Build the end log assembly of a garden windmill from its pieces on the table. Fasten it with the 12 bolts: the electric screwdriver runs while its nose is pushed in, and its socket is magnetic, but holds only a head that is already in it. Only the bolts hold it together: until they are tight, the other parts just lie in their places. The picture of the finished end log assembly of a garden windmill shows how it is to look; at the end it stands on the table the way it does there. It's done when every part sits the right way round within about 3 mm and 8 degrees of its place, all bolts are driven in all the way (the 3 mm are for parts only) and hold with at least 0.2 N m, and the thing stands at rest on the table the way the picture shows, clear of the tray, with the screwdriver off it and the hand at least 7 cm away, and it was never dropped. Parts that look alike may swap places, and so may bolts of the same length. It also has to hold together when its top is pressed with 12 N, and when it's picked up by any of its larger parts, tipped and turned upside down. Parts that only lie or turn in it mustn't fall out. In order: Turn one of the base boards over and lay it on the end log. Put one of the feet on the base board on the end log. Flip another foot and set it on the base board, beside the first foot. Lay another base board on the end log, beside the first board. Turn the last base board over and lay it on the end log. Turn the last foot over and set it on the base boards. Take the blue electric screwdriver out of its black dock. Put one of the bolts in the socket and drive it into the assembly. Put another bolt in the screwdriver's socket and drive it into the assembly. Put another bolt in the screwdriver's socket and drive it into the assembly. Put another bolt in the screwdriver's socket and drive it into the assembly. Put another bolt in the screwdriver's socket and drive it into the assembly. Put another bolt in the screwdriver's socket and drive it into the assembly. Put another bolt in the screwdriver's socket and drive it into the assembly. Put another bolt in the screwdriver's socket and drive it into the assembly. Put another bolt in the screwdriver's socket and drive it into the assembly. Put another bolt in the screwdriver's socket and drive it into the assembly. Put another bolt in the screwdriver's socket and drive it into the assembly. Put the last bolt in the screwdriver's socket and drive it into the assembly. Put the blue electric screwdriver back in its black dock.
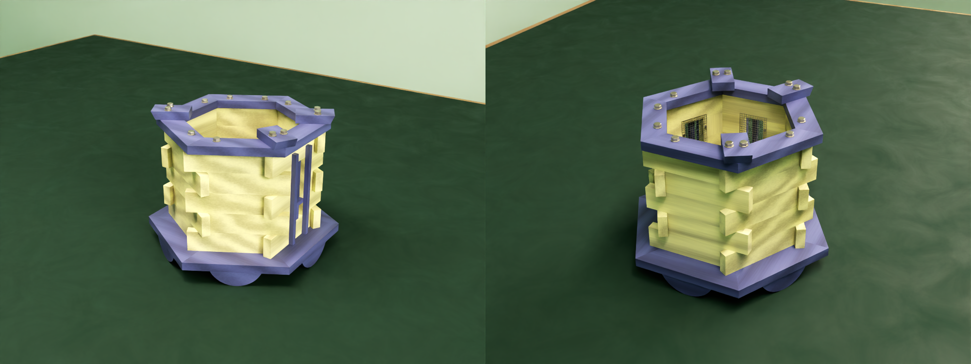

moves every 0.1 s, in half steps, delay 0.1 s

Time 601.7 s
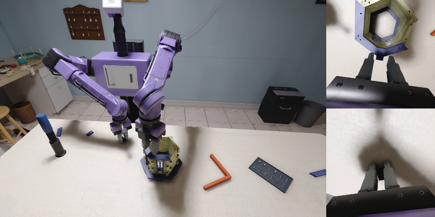C534 R448654402501600499419500442019e382553427 L490612352499600500583501444033e507534431

R506458499500512484500 L479494543508482544500e575490526
R512442498500522474500 L475492557510476554500
R518432499501532464500 L472490566513474563500
R524428500505538454500 L473488569516474565500
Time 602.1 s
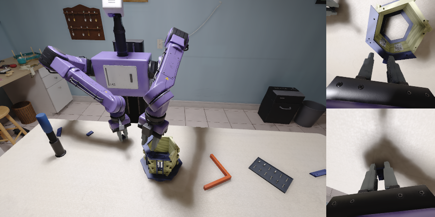C534 R449648401508600499416506447019e377551427 L487611358478598501586520452033e517532434

R527428498508540451500 L473486571518474567500
R527430498510540447500 L475482569520476568500
R527430498512540447500 L475480569524476566500
R525428496514540446500 L475478569526478567500
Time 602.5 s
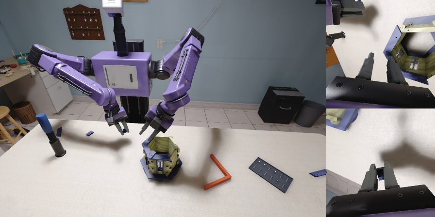C534 R453637401533594497411531467019e363550429 L483609369444583503578554468033e535534442

R527426496518538446500 L475480569528480567500
R525426496520536446500e431530514 L475480569530484567500
R527424496524534447500 L478480567530486567500
R525424496527530445500 L482476566533490566500
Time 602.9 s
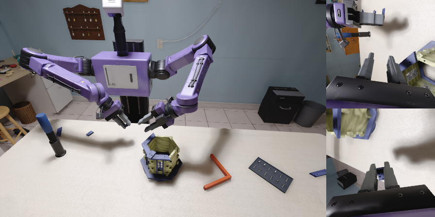C534 R458625401559580495420559490019e350554431 L479606380417556505555583487033e551544450

R523422493527528445500 L484476566534492566500
R519422493528526446500 L482476566534494566500
R517422493530524448500 L482478564534496566500
R517430496530520452500 L484480562533498564500
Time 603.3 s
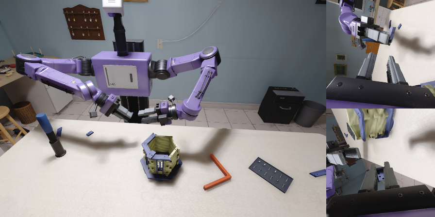C534 R462612400580560493441580513019e341561433 L476602391402520507520598506033e563558456

R514440498524516459500 L489482559531502561500
R510456500519510468500 L492482553528504555500
R504468501513506478500 L495484548525504546500
L497488536519504535500
